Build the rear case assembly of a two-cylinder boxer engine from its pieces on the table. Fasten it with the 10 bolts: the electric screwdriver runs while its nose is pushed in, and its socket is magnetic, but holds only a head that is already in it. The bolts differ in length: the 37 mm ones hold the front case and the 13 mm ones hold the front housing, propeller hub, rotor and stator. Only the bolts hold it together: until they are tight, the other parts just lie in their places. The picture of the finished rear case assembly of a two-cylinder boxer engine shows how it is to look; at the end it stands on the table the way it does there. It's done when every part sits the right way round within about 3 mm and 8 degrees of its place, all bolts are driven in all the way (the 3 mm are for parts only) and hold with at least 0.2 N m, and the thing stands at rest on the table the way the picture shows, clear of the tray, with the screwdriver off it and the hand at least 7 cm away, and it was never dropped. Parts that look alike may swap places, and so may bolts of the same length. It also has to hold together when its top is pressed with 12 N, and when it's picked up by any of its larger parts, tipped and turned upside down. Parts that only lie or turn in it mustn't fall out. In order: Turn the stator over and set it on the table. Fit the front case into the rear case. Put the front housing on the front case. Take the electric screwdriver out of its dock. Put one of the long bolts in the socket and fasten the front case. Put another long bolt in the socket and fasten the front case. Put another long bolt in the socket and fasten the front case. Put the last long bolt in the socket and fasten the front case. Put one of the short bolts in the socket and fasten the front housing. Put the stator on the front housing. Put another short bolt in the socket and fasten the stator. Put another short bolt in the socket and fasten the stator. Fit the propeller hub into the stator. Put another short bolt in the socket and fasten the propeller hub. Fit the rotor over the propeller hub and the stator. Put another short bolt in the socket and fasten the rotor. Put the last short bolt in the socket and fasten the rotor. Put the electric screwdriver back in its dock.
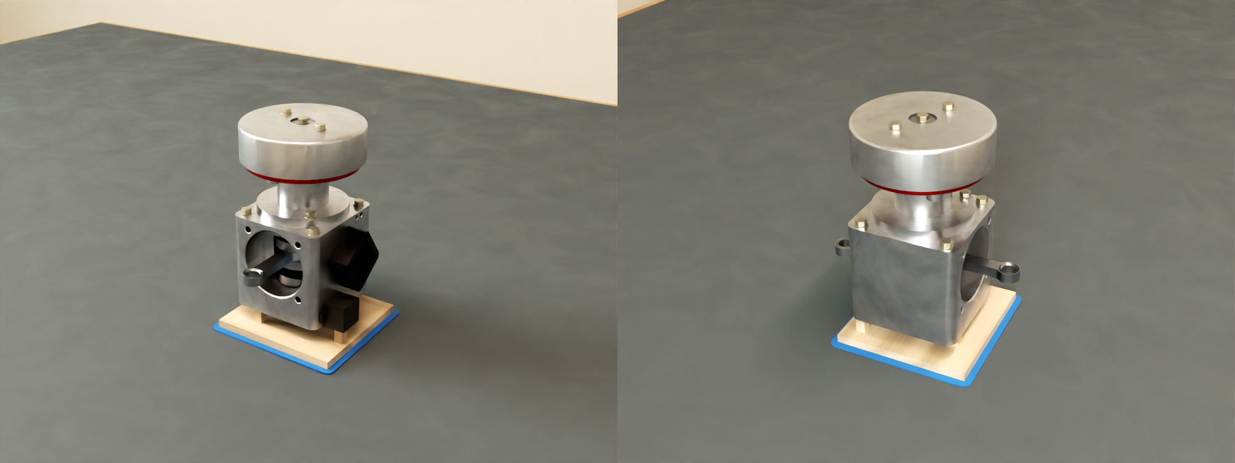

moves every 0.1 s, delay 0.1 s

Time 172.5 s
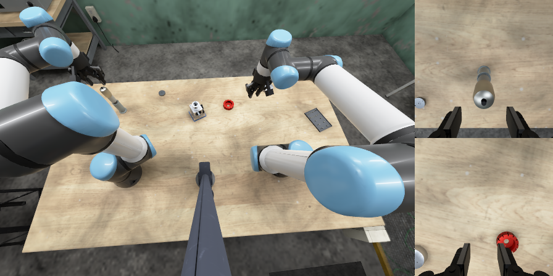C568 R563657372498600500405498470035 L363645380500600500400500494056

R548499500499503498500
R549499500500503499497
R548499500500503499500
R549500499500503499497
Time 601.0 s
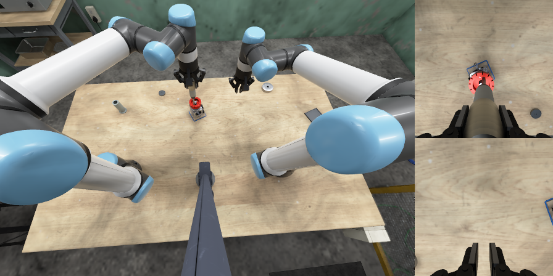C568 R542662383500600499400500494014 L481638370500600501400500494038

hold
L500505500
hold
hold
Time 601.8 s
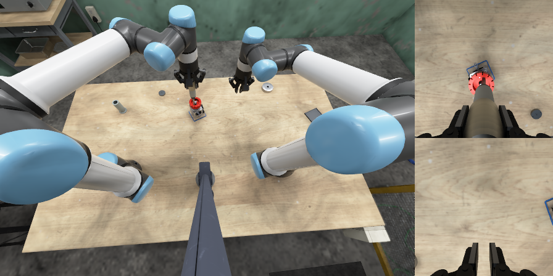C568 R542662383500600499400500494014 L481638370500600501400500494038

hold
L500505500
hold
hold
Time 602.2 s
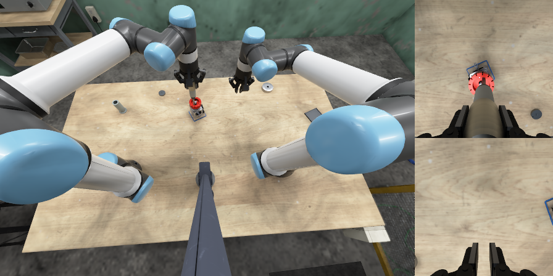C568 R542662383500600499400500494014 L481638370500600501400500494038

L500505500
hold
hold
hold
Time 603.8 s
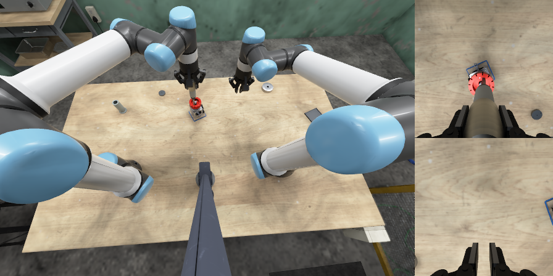C568 R542662383500600499400500494014 L481639370500600501400500494038

hold
hold
L500505499
hold
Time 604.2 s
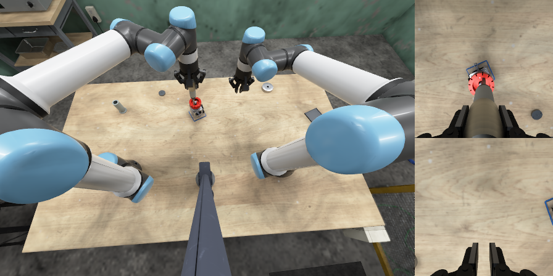C568 R542662383500600499400500494014 L481639370500600501400500494038

hold
L500504500
hold
hold
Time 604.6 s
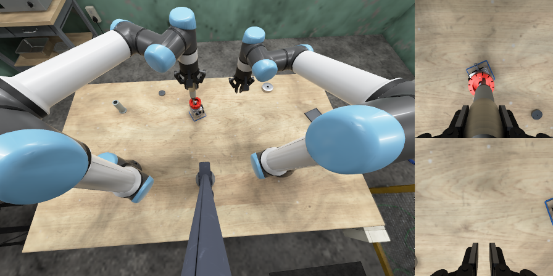C568 R542662383500600499400500494014 L481639370500600501400500494038

L500505500
hold
hold
hold
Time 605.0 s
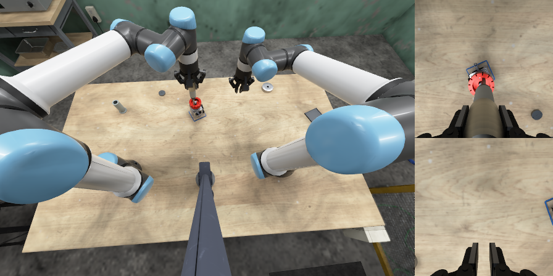C568 R542662383500600499400500494014 L481639370500600501400500494038

hold
hold
hold
hold
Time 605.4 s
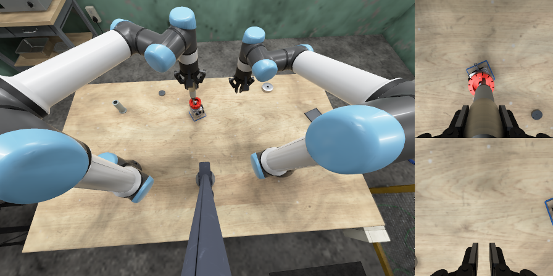C568 R542662383500600499400500494014 L481639370500600501400500494038

hold
hold
hold
hold
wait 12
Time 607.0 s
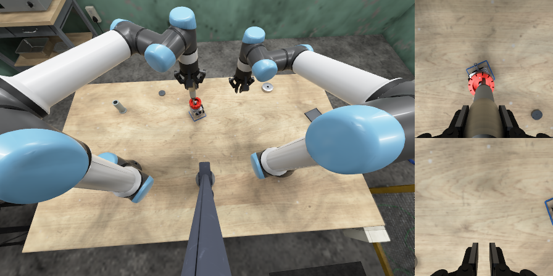C568 R542662383500600499400500494014 L481639370500600501400500494038

hold
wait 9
R499500500500500500504 L500504500
R495501501 L500501500
R488503503500499500500 L500497500
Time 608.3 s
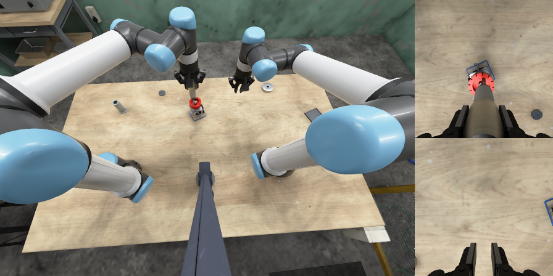C568 R542662383500600499400500494018 L481639370500600501400500494038

R477506506500498500500 L499490499
R467507509500497500504 L499482499
R461508510500496500500 L498475500
R458509511500496501504 L494475501
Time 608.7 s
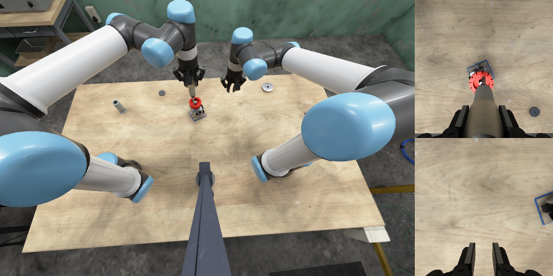C568 R530664386500600499400500491022 L481634370500600502400500494038

R456510512500496501500 L485480501
R456510512501496501505 L476486502
R456510511501496501500 L466493503
R455511511500495501504 L458497503
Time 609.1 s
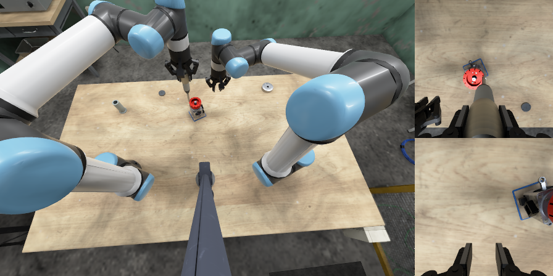C568 R511669391500600499401500485030 L473626370500600502400500494038

R455511511500496501500 L454499502
R455510511500496501504 L454500502
R456510512501496501500 L455500503499500501500
R456510512501496501504 L455499503
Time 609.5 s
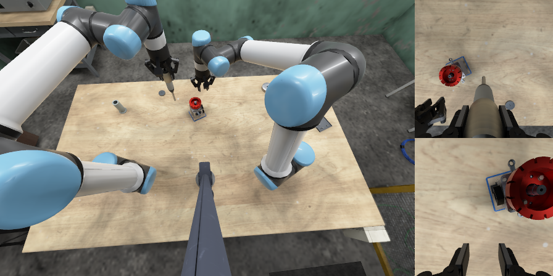C568 R491673396501600499402500478037 L453626371501600501400501494038

R455510511500496501500 L456499503
R455510511500496501505 L455499503
R456510512501496501500 L454499503
R457510512501496501504 L454498503
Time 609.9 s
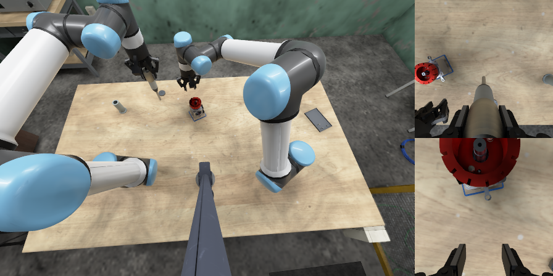C568 R472678401501600499404500472046 L433626373500600501400500495038

R456510512500496501500 L454499503
R454511512500495501504 L454499503
R456510511501495501500 L459499502
R456510511501496501504 L463500502
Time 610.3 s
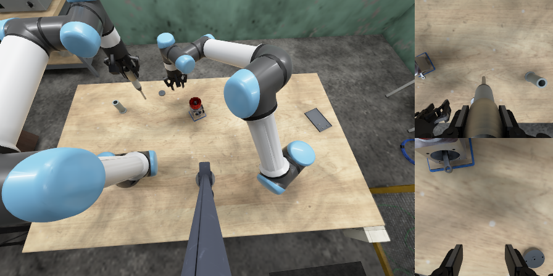C568 R452683406500600499406500466053 L412626374500600501400500495038

R457509512500496501500 L474500501
R458510512500496500504 L484499501
R460509511501497500500 L493499501
R464508509501497501500 L498499500
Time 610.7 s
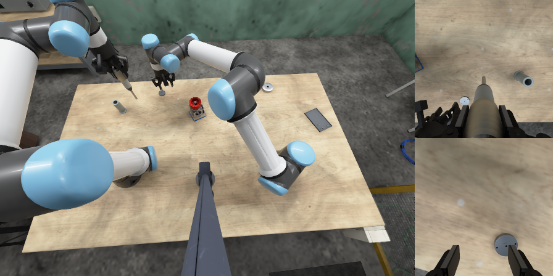C568 R433687411501600499408500460060 L402627374500600501400500494038

R473506508500497501500
R483504504
R492501502
hold
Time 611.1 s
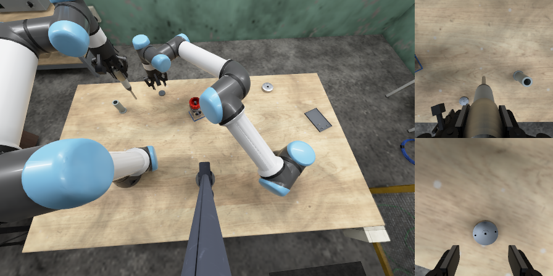C568 R423689414501600499409500458060 L402627374500600501400500494038

hold
hold
R500500500
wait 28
R500503500
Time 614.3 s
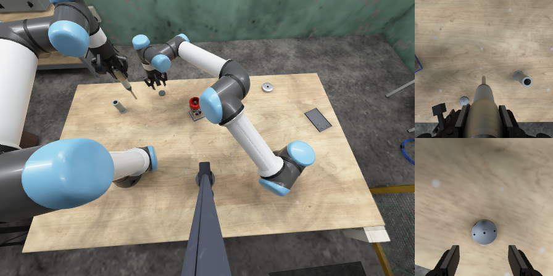C568 R423689414500600499409500458060 L402627374500600501400500494038

R500508500
R500515499
R500520499
R500522499
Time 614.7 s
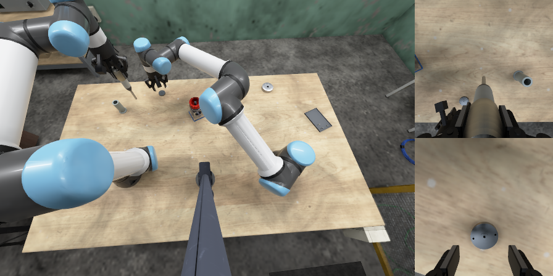C568 R423694414500600499409500458060 L402627374500600501400500494038

R500521500
R500515500
R500508500
R499502500
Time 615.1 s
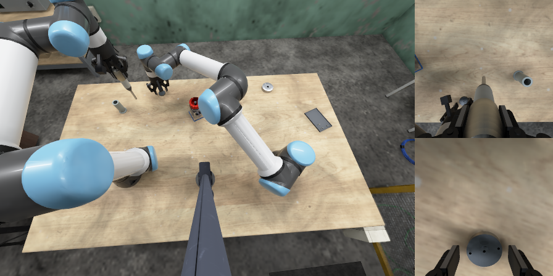C568 R423702414500600499409500458060 L402627374500600501400500494038

R500501500
hold
hold
R500499500500500500480
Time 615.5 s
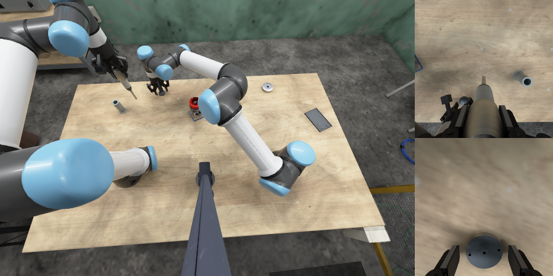C568 R423702414500600499409500458060 L402627374500600501400500494038

hold
hold
hold
hold
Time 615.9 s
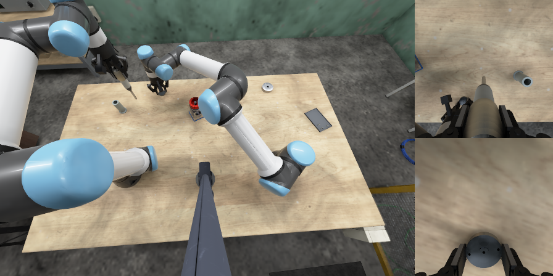C568 R423702414500600499409500458044 L402627374500600501400500494038

R500500500500500500494
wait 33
R500498500
R500494500
R500486500501498500500
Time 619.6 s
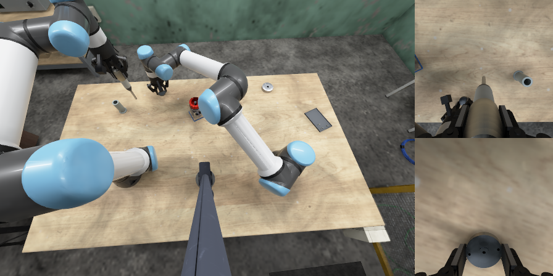C568 R423702414500600499409500458044 L402627374500600501400500494038

R502479499500495500500
R506473496500488500500
R510470493500480500500
R514465490500472500500
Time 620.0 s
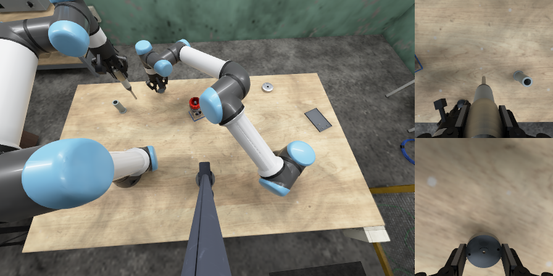C568 R424694413500600499414500449044 L402627374500600501400500494038

R517465489500467499500
R518464489500464499500
R518465488499464499500
R519467487499464499500
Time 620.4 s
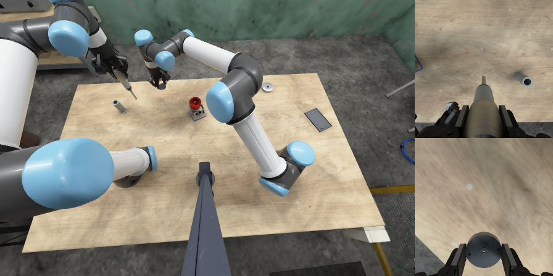C568 R431678408500600500448500415044 L402627374500600501400500494038

R521471485500464499500
R525480483500464499500
R529489481500464499500
R533495479500464499500
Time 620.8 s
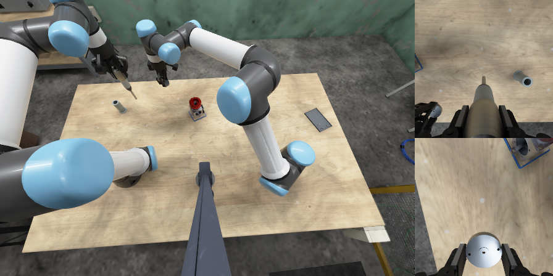C568 R440666402500600500500500400044 L402627374500600501400500494038

R534497478500464500500
R534499477499464499500
R535500477500464499500
R535499477500464499500
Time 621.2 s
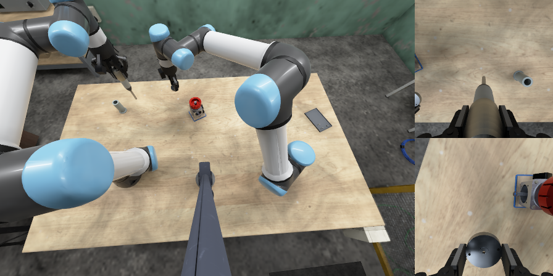C568 R455665392500600500553500415044 L402627374500600501400500494038

R534498477500464499500
R534499477500464499500
R535500477500464499500
R530502480499469499500
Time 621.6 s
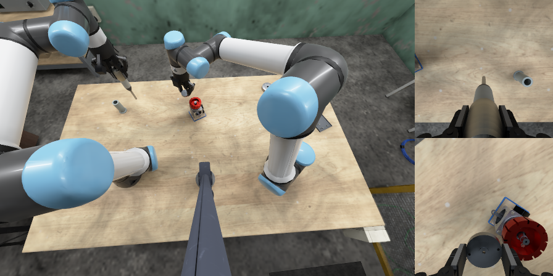C568 R471665382500600501590500457044 L402627374500600501400500494038

R524504484499475499500
R517506489500483499500
R509506494500491500500
R503504498500496500500
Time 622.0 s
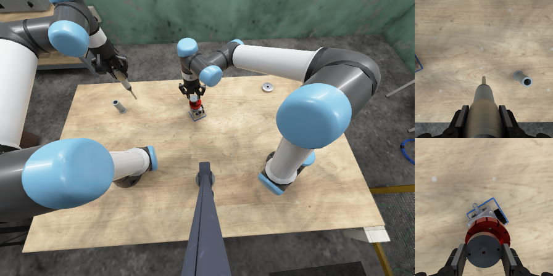C568 R482667374500600500600500494044 L402627374500600501400500494038

hold
hold
hold
hold
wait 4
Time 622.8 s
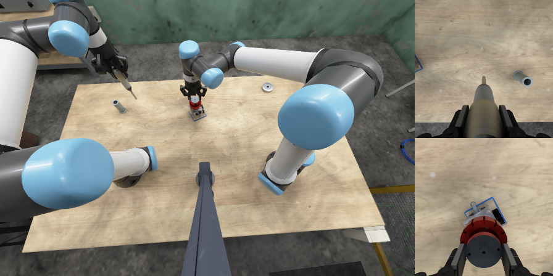C568 R482668374500600500600500497044 L402627374500600501400500494038

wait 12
R500502500
R500504500
R500504500
R500503500
R500502500
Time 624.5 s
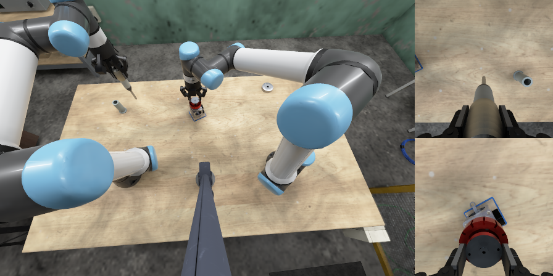C568 R482669374500600500600500497044 L402627374500600501400500494038

hold
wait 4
R500501500
R500503500
R500504500
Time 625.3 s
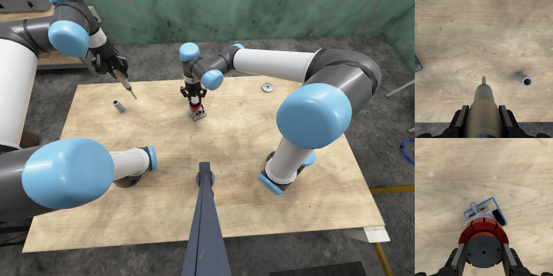C568 R482670374500600501600500497044 L402627374500600501400500494038

R499504500
R500505500
R500505500
R500504500
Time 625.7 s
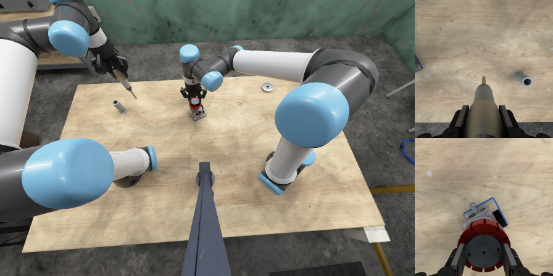C568 R482672374500600500600500497044 L402627374500600501400500494038

R500500500
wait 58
R500500500500500500517 L503497500
L508495501
R500498500 L516490503
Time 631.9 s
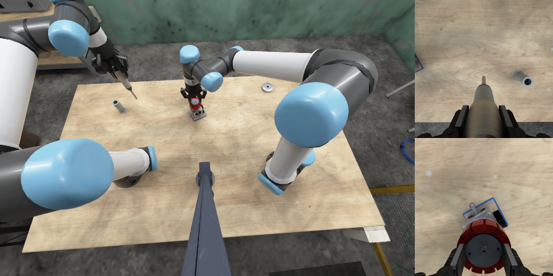C568 R482672374500600500600500497057 L403626374500600501400500494038

R500495500 L526484505
R501490500 L534479507
R502484500500501500500 L539478508
R508482499500506500500 L542477508
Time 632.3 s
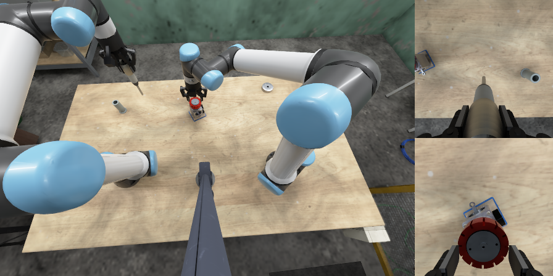C568 R483669374500600500600500497061 L416619377499600501400499494038

R518486498500512500500 L542480508
R529495497500519500495 L543485508
R538502496500524500500 L545490508
R543506495500527500500 L547495509
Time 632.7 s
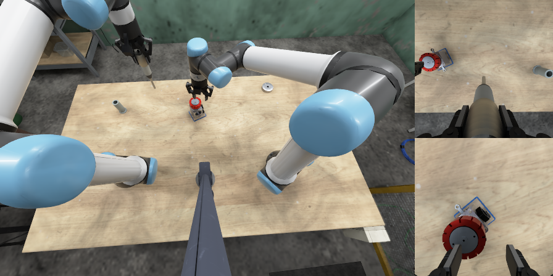C568 R492665373500600501597500475056 L435611380499600501400499494038

R544507495499528500500 L548498510
R544508495499529500495 L549499510
R545508495500529500500 L548500509
R546508495500529500496 L548500509
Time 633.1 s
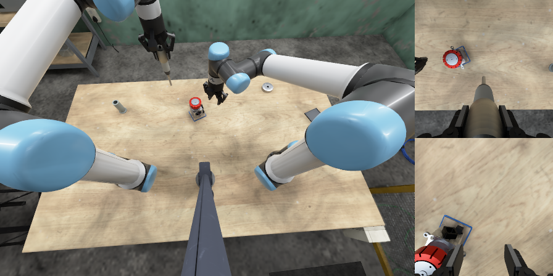C568 R512668370499600500577501436051 L456610384499600500400499494038

R547508494500530500500 L547499510
R547508494500530499497 L548499510
R546507495500529499500 L548500509
R545507496499529499497 L548499509
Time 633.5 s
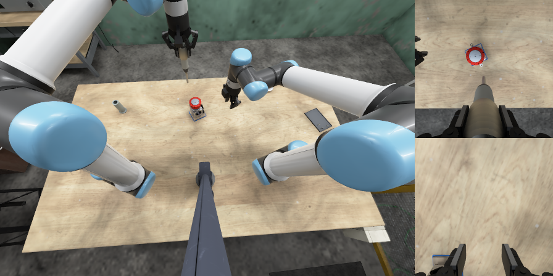C568 R532671368499600501541501409044 L477611388499600501400499494038

R544508496499528499500 L547497510
R545508495500528499497 L547495510
R545508495500529499500 L546494509
R546507495500529500497 L545493508
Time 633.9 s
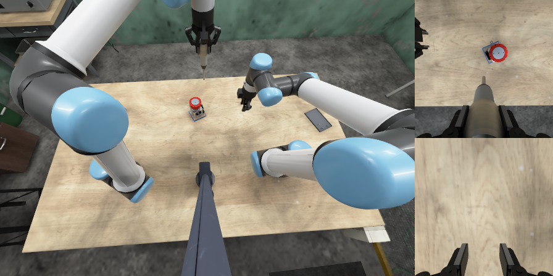C568 R552675366498600501498501400039 L498609392499600501400499494038

R546507495499529500500 L541494507
R546507495499530499497 L533495506
R546508495499530499500 L522497505
R546508495500529499497 L512498503
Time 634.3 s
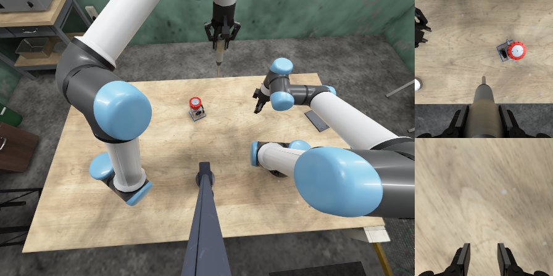C568 R572678363498600500454499411034 L514607395499600501400499494038

R545508495500528499500
R545508495499529499496
R545507496499529499500
R545507496499529499497
